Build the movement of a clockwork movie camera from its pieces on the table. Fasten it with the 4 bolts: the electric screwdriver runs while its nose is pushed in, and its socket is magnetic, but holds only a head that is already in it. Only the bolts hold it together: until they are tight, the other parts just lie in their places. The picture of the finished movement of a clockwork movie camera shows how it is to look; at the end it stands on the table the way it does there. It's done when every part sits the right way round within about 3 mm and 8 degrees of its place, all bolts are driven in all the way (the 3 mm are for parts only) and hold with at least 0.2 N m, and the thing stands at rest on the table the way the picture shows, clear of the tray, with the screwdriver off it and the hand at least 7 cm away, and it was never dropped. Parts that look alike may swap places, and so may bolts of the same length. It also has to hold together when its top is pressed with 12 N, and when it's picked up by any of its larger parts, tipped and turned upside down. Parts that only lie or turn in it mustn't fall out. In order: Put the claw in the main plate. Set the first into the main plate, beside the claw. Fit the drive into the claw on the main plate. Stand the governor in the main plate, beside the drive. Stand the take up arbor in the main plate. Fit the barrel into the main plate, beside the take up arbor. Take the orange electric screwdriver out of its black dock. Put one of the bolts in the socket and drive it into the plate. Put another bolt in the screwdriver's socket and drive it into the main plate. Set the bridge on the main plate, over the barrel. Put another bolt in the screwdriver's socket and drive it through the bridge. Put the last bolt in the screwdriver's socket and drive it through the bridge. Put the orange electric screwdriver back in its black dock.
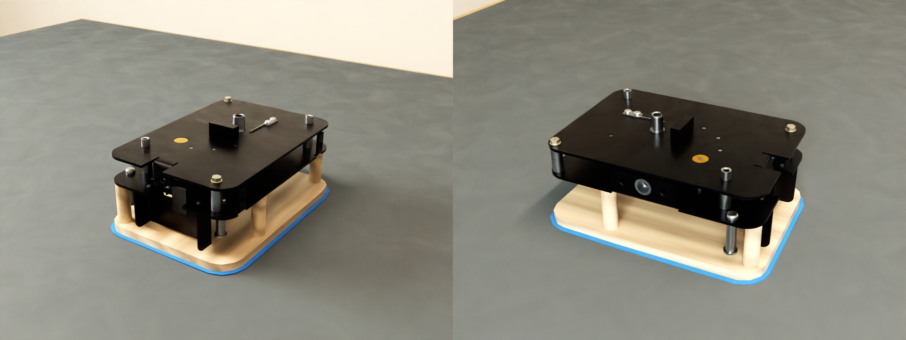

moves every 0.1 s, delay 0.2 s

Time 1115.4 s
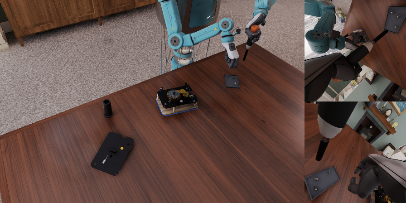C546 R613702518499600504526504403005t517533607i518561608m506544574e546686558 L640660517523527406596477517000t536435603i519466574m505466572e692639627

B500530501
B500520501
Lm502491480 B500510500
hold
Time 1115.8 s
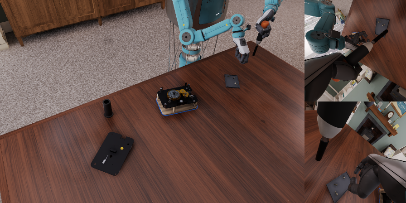C546 R627702527499600504526504404005t517533607i518561608m506544574e558685566 L654660526523527406596477517000t537435602i519466574m505466572e704639635

hold
hold
hold
hold
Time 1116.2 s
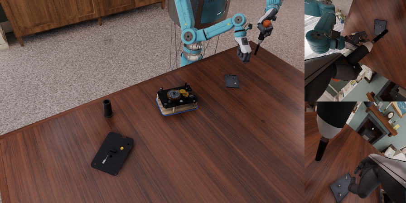C546 R627702527499600504526504404005t517533607i518561608m506544574e558685566 L654660526523527406596477517000t537435602i519466574m506466572e704639635

Lm501491479
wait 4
Lm500491479
hold
hold
Lt497490494
hold
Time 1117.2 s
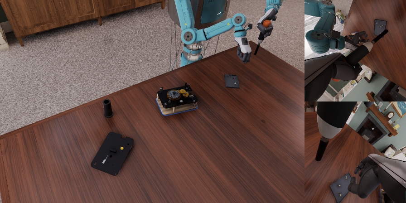C546 R627702527499600504526504404005t517533607i518561608m506544574e558685566 L654660527523527406596477517000t537435602i520466574m505466572e704639635

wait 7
Lm501491480
Li503488480
hold
hold
hold
R500502500
R499508500
R498516500 Lt496490493
R498526500
R498532499 Li502488480
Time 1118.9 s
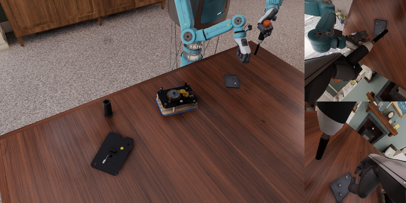C546 R627705527499600504526504404005t517533607i518561608m506544574e557687567 L654660527523527406596477517000t537435602i520466574m505466572e704639635

R497536499
R497536500
R497534500500501500500
R498529500
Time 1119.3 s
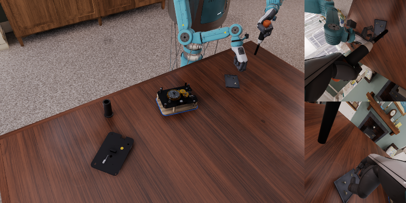C546 R626720527499600504526504404005t517533607i518561608m506544574e553690571 L654660527523527406596477517000t536434602i519466574m505466572e704639635

R499522500
R499517501 Lt497491494
R499515501
R500513500
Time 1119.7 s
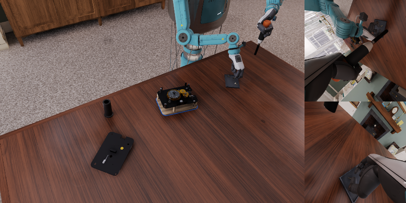C546 R625731527499600504525504403005t517533607i518561608m506544574e551691574 L654660527523527406596477517000t536434602i519466574m505466572e704639635

R500510500
R500506501
hold
hold
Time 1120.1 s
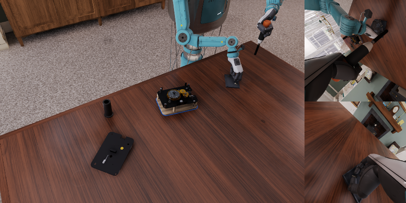C546 R625735527499600504525504403005t517533607i518561608m506544574e551692575 L654660527523527406596477517000t536434602i519466574m505466572e704639635

hold
Ri499500500
Re508506519
hold
Lt498491495
R499501499500500500500
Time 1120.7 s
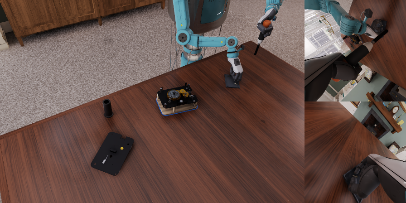C546 R626735527499600504525504403004t517533607i518561608m506544574e553693580 L654660527523527406596477517000t536434602i519466574m505466572e704639635

hold
hold
Lt497491494
hold
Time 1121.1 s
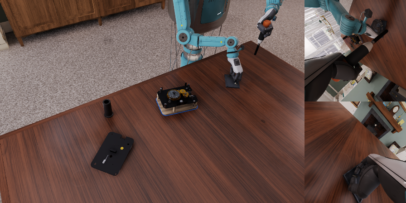C546 R625735527499600504525504403004t517533607i518561608m506544574e553693580 L654660527523527406596477517000t537435602i519466574m505466572e704639635

hold
Rt500503499i500497500
Rt500505499i500495500
Rt500504500
Rt500503500i500495500
Ri500496500
Ri500496500
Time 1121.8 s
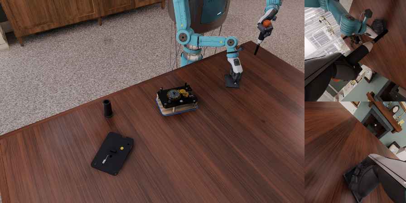C546 R625735527499600504525504403000t517537606i519556607m506544574e553693580 L654660527523527406596477517000t537435602i519466574m505466572e704639635

Rt500502500i500496500
Rt500503500
Rt500500499i500499500
Rt501502498i501498498m500500498
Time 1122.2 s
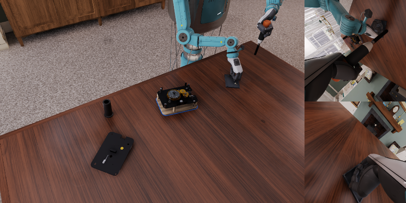C546 R625735527499600504525504403000t517538607i519553608m506544574e553693580 L654660527523527406596477517000t537435602i519466574m505466572e704639635

Rt501503498i501497498m500500497
Ri501496498m500500497
Rm500500497
Rm500500497
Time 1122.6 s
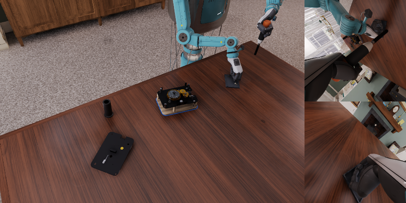C546 R625735527499600504525504403000t518538606i520552608m507544571e553693580 L654660527523527406596477517000t537435602i519466574m505466572e704639635

Rm500500497 Li502488481
Rm500500497 Lt496491494
Rm500500497
Rm500500497
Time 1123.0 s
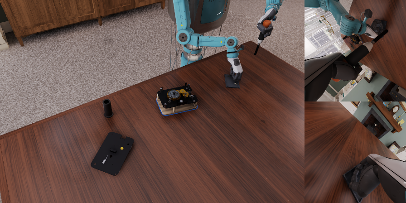C546 R625735527499600504525504403000t518538606i520552608m507544568e553693580 L654660527523527406596477517000t537435602i519466574m505466572e704639635

Rm500500497
Rm500501498
hold
Rm500501499
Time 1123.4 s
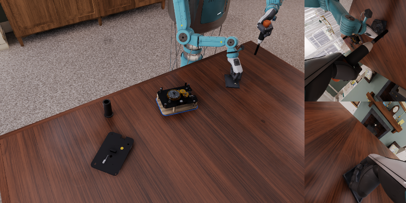C546 R625735527499600504525504403000t518538606i520552608m507545564e553693580 L654660527523527406596477517000t536435602i519466574m505466572e704639635

hold
Lm501491479
Lt497492495
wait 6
Lt498492495
hold
Li503488480
R500500500
R500495500t500503499e498499495
R500488500e496496488
R500479500498499501500e495494483
R499474502497497503500e495493482
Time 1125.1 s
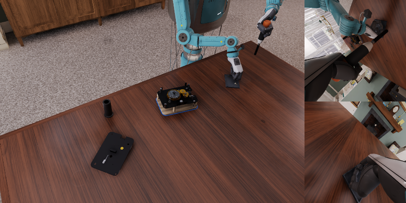C546 R625733527499600504525504403000t518538606i520552608m507545563e552693577 L654660527523527406596477517000t537435602i520466574m506466572e704639635

R498479503494494506500i500496497
R497488504491491508500
R496493505489490509500
R495495504489490510500
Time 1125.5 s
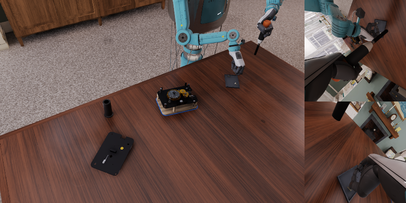C546 R624724528492599494533497406000t518538606i519552608m507545563e550691572 L654660527523527406596477517000t537435602i520466574m506466572e704639635

R495496504489490510500
R496497504489490510500
R496497505489490510500
R496496504489490510500 Li502488481
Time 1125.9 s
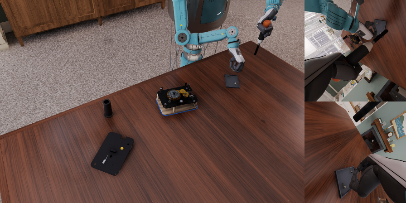C546 R622722529479595475548488413000t518538606i519552608m507545563e548690571 L654660527523527406596477517000t537435602i520466574m506466572e704639635

R496496504489490510500
R496496504489490510500
R495496505489489510500 L494498500501501500500
R494496505489489510500 L487496499501502500500
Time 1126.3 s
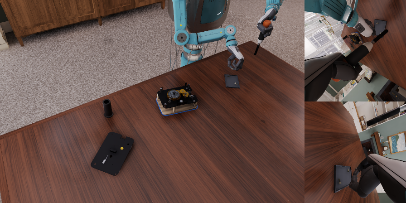C546 R620720530471585456563483424000t518538606i519552608m507545563e545690569 L654660527523527406596477517000t537435602i520466574m506466572e704639635

R495496504489490510500 L476494497500503500500
R495497504489490510500 L467492496500504500500
R495497504489490509500 L460490495501506500500
R495497505489490509500 L455488493501507500500
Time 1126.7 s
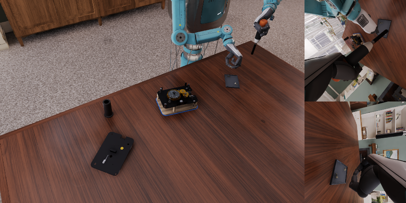C546 R617718531467571438577482439000t518538606i519552608m507545563e541689568 L645658525519527405596477513000t537435602i520466574m506466572e701639630

R495497504489490510500 L452489493501507500500
R494498504489490510500 L452489494501506500500
R494497504488490510500 L457490495501506500500
R494497504488490510500i501496497 L463491496501505500500
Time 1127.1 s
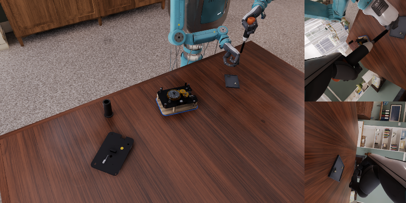C546 R615716533469555422588485454000t518538606i519552608m507545563e537688566 L624653522509527404597476503000t537435602i520466574m506466572e692637619

R494497503489490510500 L473493498500504500500t497491495
R493498503489490509500 L482495499500503500500
R493497503489490509500 L491497500
R494497503490491509500e490492492
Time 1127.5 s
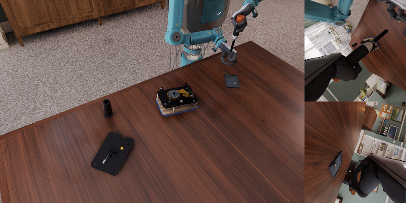C546 R612714534476536410595491471000t518538606i519552608m507545563e533686564 L612650521504527404597476497000t537435602i519466574m506466572e686635613

R496498502492493507500
R497498501494495505500 Lt496491494
R498499501497497503500 L500500500
Lm500491480
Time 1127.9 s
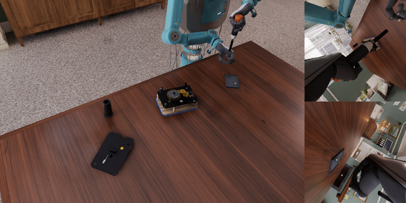C546 R610713534483522404598499482000t518538606i519552608m507545563e529684561 L611650521503527404597476496000t537435602i519466574m506466572e685635613

hold
hold
hold
hold
hold
hold
hold
Lm501491480
hold
Lt497492495
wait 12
Lt498492495
hold
hold
hold
hold
Lm501491480
hold
hold
hold
hold
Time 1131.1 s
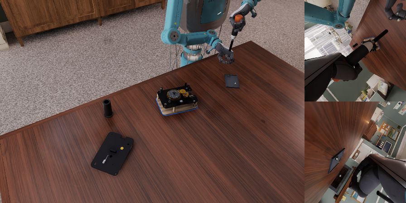C546 R610712534484521404599499483000t518538606i519552608m507545563e529683561 L611650521503527404597476496000t537435602i519466574m505466572e685635613

Lt497492495
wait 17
Li502488480
hold
hold
hold
Lt496492495
R500500500500501500500 L500501501501499500500
R500500500501503500500 L501504501501497500500
R500500500501505500500 L502508502501493500500
R501500500501507499500 L504512502501489500500
R501500500501507499500 L504516502500487500500
R500500500501505500500 L505517503500485500500
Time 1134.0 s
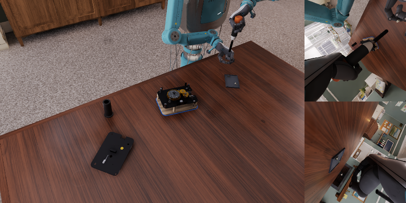C546 R610712534478522405597499478000t518538606i519552608m507545563e531685563 L612653521510528404597476503000t536435602i519466574m505466572e684641613

R500500500501504500500 L505518503500485500500t497492495m501491479
L504516502500486500500
L503514502501489500500
L503512501501493500500
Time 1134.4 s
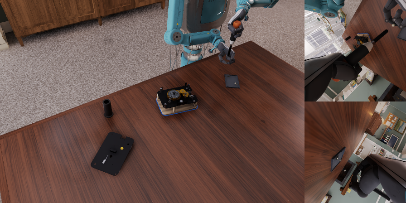C546 R610713534471524407595499470000t518538606i519552608m507545563e534686564 L615661522530527409594476524000t536435602i519466573m505466572e678652613

L501511501501496500500i503488481
L500510501
L500507501
L500504500500500501500t498492495
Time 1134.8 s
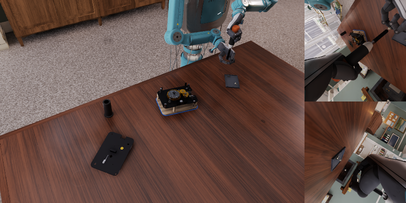C546 R610713534471524407595499470000t518538606i519552608m507545563e534686564 L616666523539527412591476533000t536435602i519466573m505466572e676656614

R500499500
hold
L500499501501500500500
hold
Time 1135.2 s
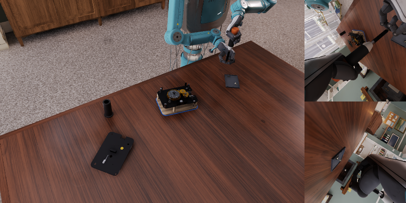C546 R610712534471524407596499470000t518538606i519552608m507545563e534686564 L616668523539527412591476533000t537435602i520466573m506466572e676657615

L500499500
Re489518534 Le497506501
hold
hold
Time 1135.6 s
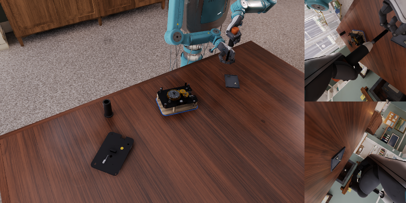C546 R611712534472524407596499471000t518538606i519552608m507545563e532689570 L616667523539527412591476533000t537435602i520466573m506466572e675658615

Li502488481
hold
hold
hold
